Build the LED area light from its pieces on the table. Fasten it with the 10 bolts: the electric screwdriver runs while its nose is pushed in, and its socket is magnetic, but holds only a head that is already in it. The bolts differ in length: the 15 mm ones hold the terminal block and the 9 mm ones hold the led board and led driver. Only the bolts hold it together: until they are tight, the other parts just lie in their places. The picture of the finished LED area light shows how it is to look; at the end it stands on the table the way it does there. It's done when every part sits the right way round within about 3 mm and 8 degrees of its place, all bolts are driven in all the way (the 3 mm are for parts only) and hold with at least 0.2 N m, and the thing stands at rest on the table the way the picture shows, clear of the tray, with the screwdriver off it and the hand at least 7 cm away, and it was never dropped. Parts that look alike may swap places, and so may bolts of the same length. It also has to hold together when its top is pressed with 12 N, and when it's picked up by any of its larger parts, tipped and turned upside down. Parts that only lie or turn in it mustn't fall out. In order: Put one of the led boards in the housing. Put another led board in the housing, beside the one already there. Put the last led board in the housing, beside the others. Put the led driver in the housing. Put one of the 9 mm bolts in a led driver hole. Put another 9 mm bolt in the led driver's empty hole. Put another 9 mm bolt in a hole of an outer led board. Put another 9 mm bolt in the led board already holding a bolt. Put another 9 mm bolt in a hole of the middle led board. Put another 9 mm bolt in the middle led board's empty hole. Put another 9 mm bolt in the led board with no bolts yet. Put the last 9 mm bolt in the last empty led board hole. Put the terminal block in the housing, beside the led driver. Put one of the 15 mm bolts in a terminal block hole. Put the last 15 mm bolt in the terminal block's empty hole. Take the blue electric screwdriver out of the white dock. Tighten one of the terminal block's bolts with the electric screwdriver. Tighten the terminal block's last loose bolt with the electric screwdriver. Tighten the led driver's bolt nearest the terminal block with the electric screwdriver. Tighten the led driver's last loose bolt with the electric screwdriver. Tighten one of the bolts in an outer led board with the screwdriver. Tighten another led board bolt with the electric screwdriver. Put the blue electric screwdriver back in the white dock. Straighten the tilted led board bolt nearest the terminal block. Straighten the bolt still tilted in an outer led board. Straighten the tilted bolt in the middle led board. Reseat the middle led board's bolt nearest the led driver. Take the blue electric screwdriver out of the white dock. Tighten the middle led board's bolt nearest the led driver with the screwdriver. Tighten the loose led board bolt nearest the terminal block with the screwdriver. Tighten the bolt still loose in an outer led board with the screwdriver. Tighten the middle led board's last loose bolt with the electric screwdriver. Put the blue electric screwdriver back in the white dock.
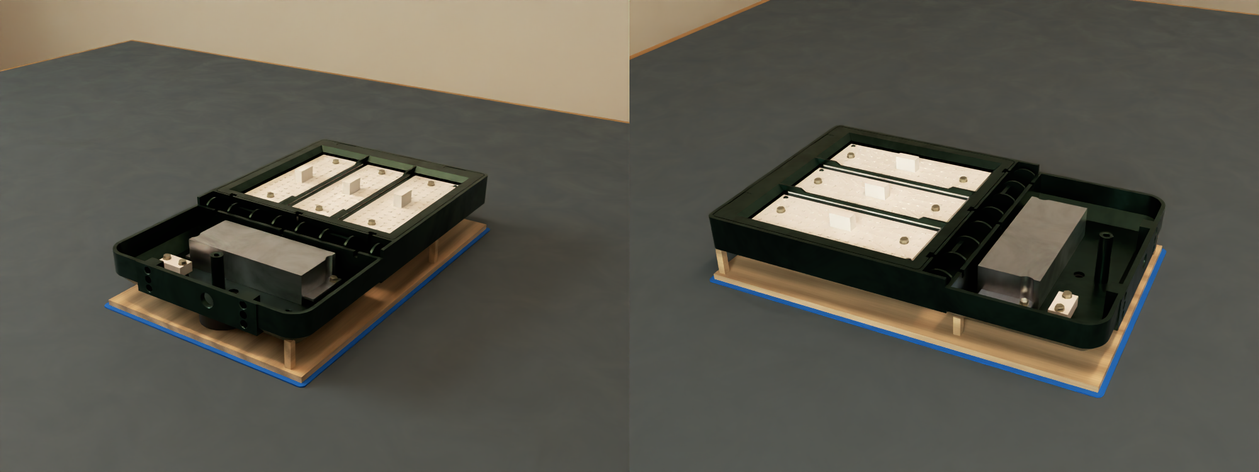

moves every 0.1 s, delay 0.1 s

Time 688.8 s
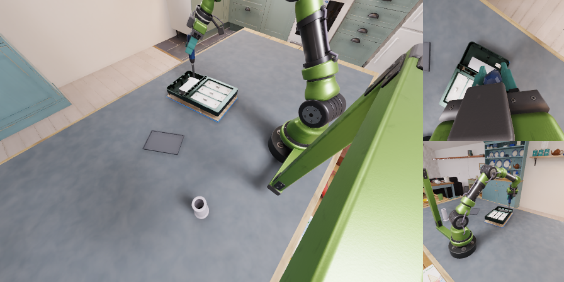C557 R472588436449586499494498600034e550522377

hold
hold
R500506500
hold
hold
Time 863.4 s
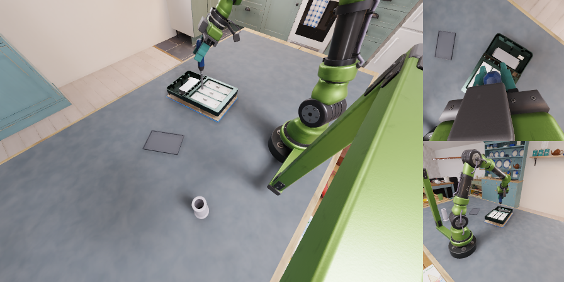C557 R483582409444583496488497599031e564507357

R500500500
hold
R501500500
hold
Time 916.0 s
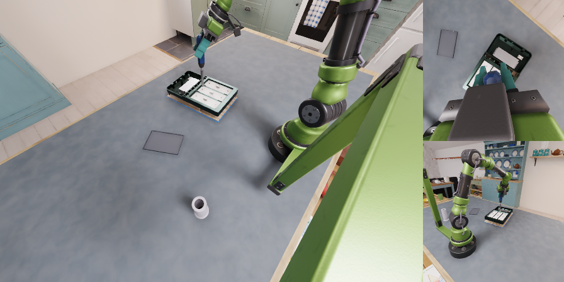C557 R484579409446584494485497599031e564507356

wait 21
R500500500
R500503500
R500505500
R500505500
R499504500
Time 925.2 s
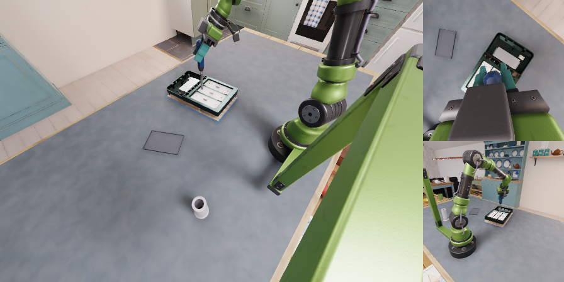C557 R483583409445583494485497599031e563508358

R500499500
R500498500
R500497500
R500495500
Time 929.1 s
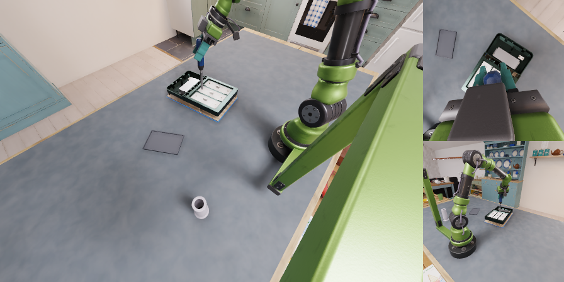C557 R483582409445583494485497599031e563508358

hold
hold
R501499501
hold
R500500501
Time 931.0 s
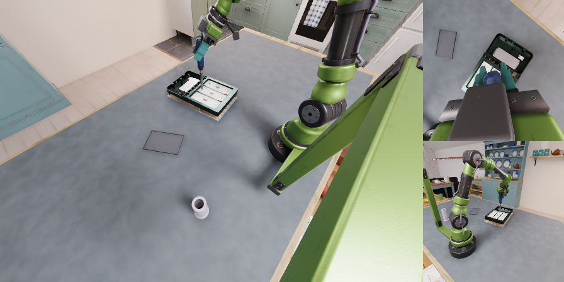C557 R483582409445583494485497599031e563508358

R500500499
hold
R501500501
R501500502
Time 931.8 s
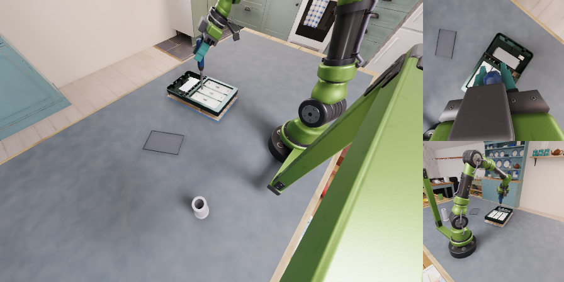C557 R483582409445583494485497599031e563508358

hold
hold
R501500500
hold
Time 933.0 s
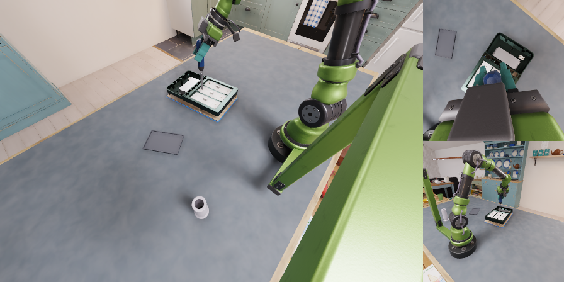C557 R483582409445583494485497599031e563508358

hold
R499501500
hold
R500502500
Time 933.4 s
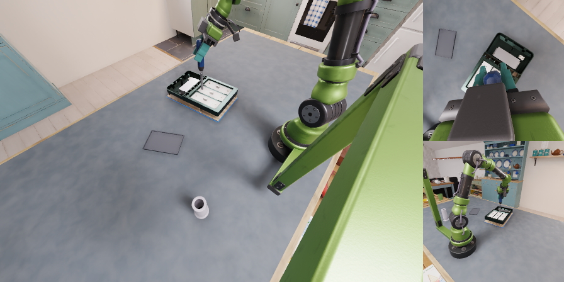C557 R483582409445583494485497599031e563508358

R500502500
hold
hold
hold
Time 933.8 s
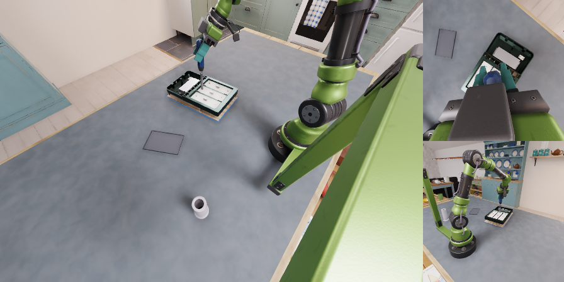C557 R483583409445583494485497599031e563508358

R500502500
hold
hold
R500503500
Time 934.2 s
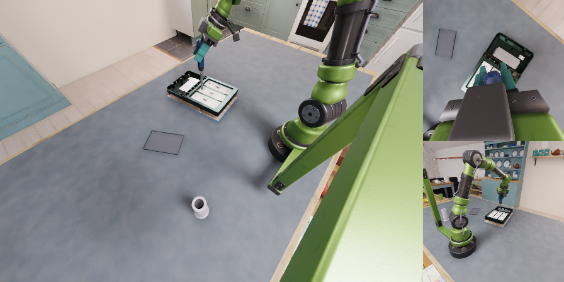C557 R483583409445583494485497599031e563508358

hold
hold
R500503500
R500503501
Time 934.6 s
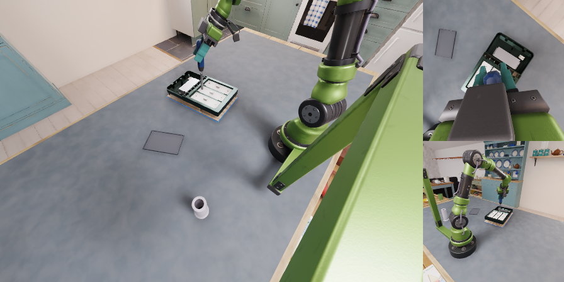C557 R483583409445583494485497599031e563508358

hold
hold
hold
hold
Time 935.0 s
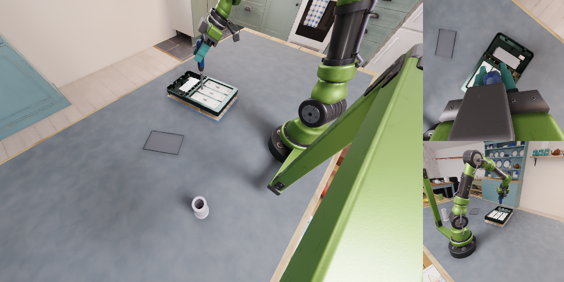C557 R483583409445583494485498599031e563508358

hold
hold
hold
hold
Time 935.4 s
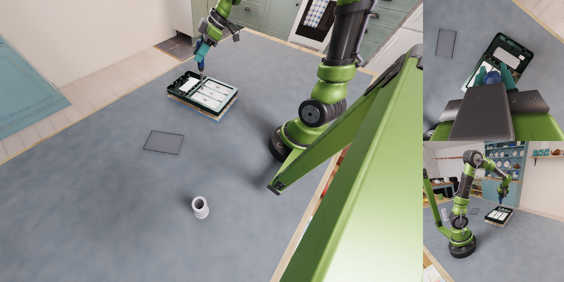C557 R483583409445583494485498599031e563508358

hold
hold
hold
hold
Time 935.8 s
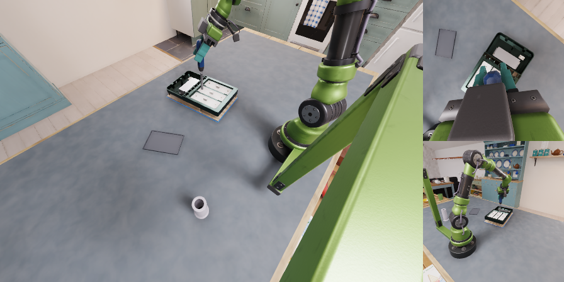C557 R483583409445583494485498599031e563508358

R500502500
R500501500
R500500499
R500499499
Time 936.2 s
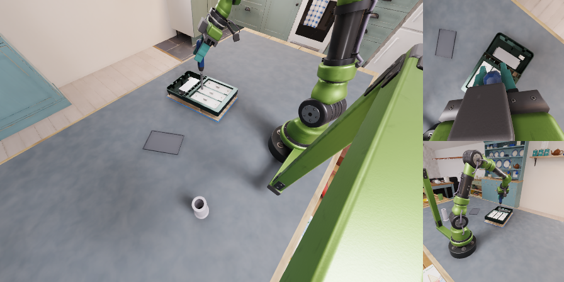C557 R483583409445583494485498599031e563508358

R501499499
R500498500
R500496500
R500495500
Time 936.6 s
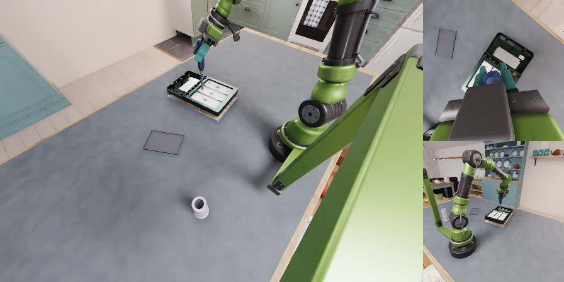C557 R483582409445583494485497599031e563508357

R500496500
R500496501
R500496500
R500496500
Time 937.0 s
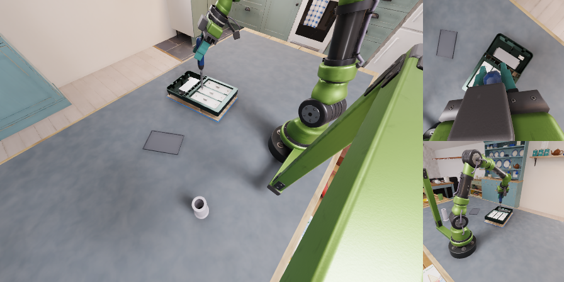C557 R483581409445583494485497599031e563507357

R500497500
hold
hold
hold
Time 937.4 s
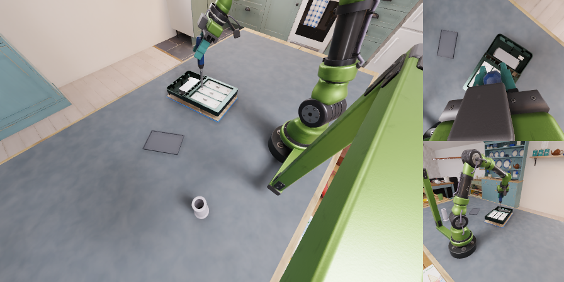C557 R483580409445583494485497599031e564507357

hold
hold
hold
hold
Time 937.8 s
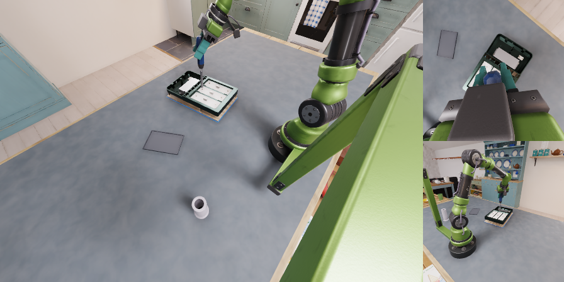C557 R483580409445583494485497599031e564507357

hold
hold
hold
hold
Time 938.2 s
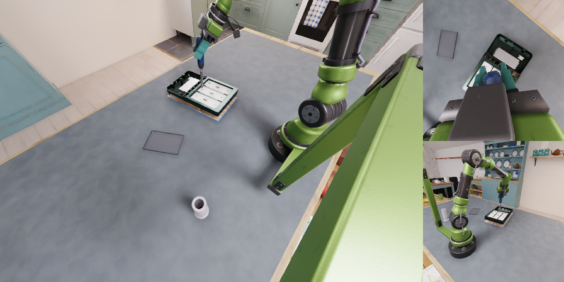C557 R483580409445583494485497599031e564507357

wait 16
R500500500
R500502500
R500503500
R500502500
R499501501
R499501500
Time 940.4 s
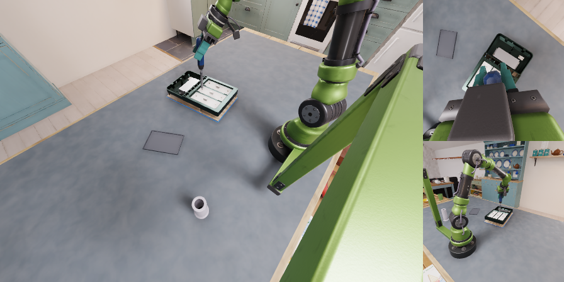C557 R483581409445583494485497599031e563508357

hold
R501500499
hold
hold
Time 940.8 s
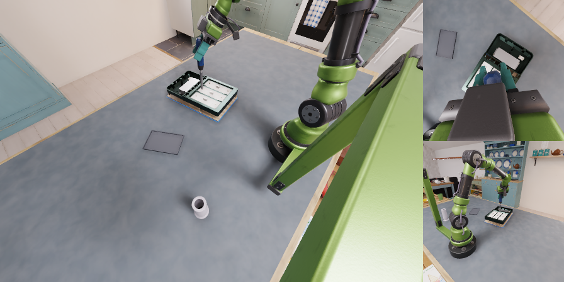C557 R483581409445583494485497599031e563508357

hold
R500499501
hold
R500500501
hold
R499499500
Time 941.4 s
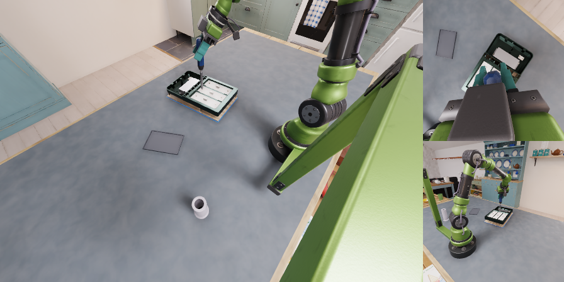C557 R483581409445583494485497599031e563508358

hold
R500499499
R502499500
R502500500
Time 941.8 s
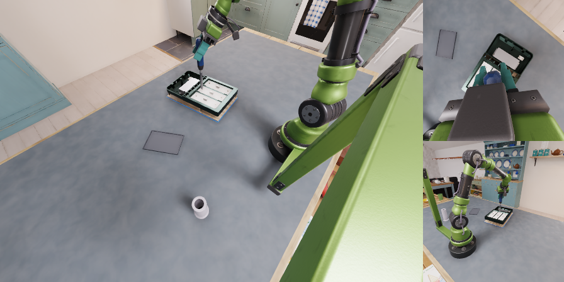C557 R483581409445583494485497599031e563508358

R502500500
R501500500
hold
R499500501
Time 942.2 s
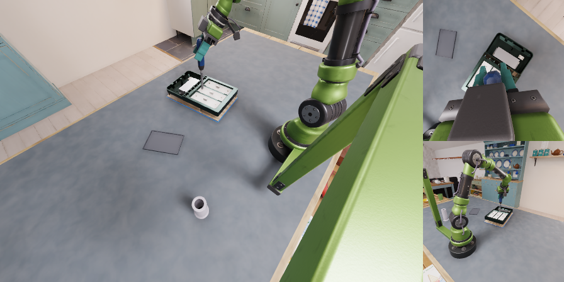C557 R484581409445583494485497599031e563508357

R499500500
R500499499
R500499498
R500499498
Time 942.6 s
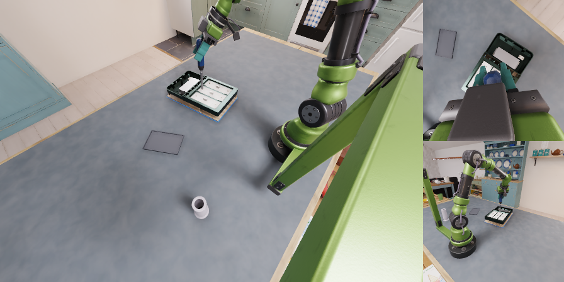C557 R483582409445583494485497599031e563508358

R500500499
R500500501
hold
hold
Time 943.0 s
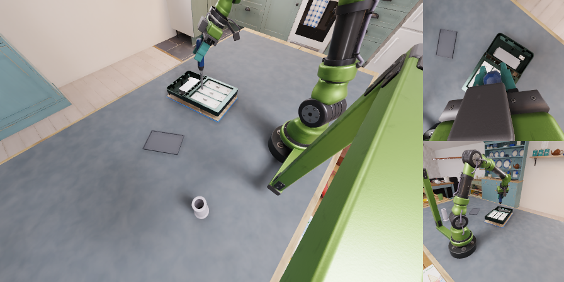C557 R483582409445583494485497599031e563508357

hold
R500500500
hold
R500500500
R500500500
hold
R500500501
hold
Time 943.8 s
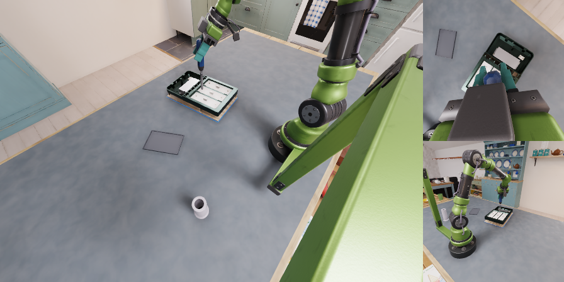C557 R483582409445583494485497599031e563508358

hold
hold
R501500499
hold
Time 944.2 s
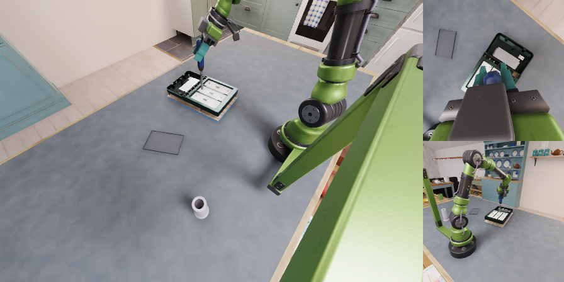C557 R483582409445583494485497599031e563508358

hold
hold
R500500500
hold
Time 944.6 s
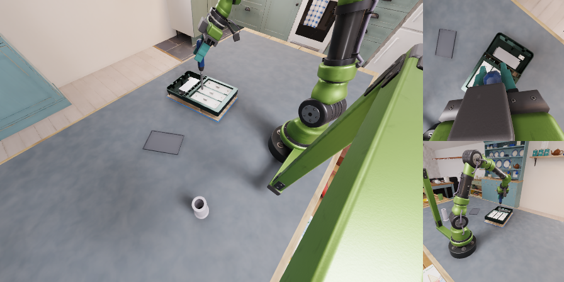C557 R484582409445583494485497599031e563508358

hold
R500501500
hold
R500502500
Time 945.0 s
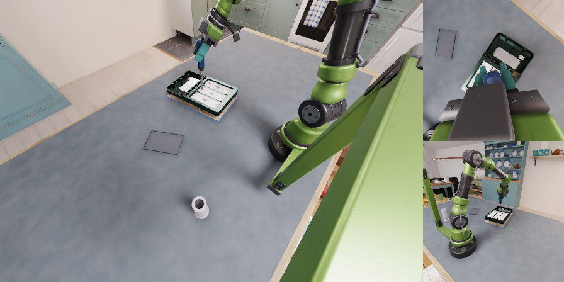C557 R483582409445583494485497599031e563508358

hold
hold
hold
R500503500
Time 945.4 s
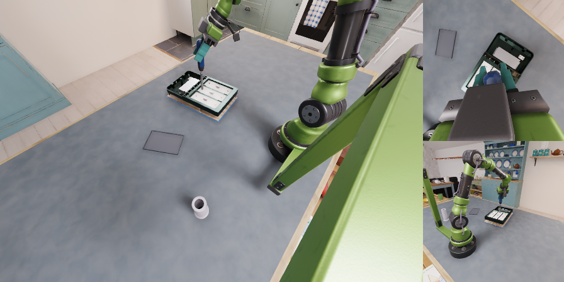C557 R483582409445583494485497599031e563508358

hold
R500503500
R500503500
hold
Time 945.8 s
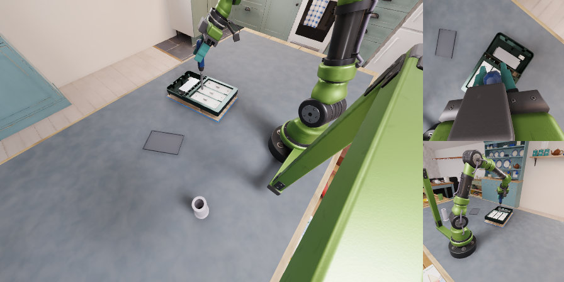C557 R483583409445583494485497599031e563508358

R499504500
hold
hold
hold
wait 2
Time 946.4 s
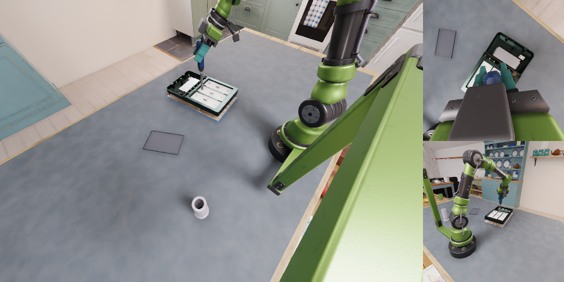C557 R483583409445584494485497599031e563508358

hold
hold
hold
hold
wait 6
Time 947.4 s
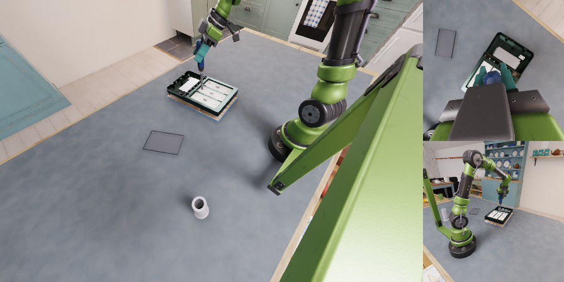C557 R483583409445583494485497599031e563508358

hold
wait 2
R500500500
R500497500
R500495500
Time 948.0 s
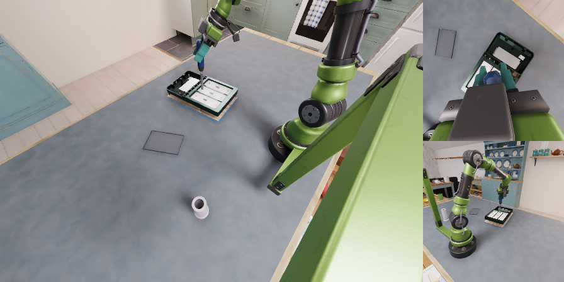C557 R483583409445583494485497599031e563508358

R500492500
R500490500
R501490499
R500491500
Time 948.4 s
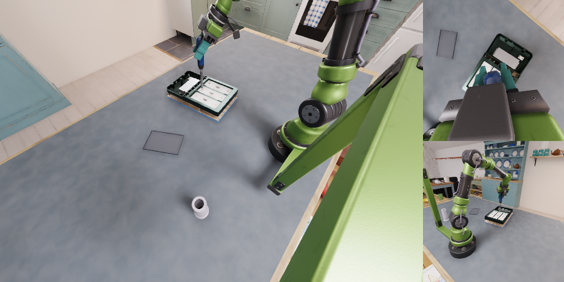C557 R483580409445583494485497599031e564507357

R500492501
R500495501
R500497500
hold
